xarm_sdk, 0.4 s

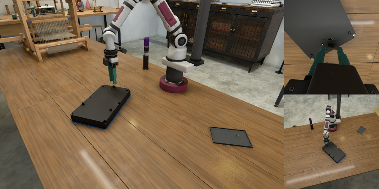R 330 -159 87, 0 0 -100, -11 -99 0, 30. Camera 803 615 538, -57 -64 -52, -75 66 1
arm.set_servo_cartesian([329.7, -159.3, 87.2, 179.9, 0.1, -6.5])
arm.set_gripper_position(323)

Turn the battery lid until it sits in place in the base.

arm.set_servo_cartesian([326.9, -157.5, 60.0, 179.9, 0.1, -6.5])
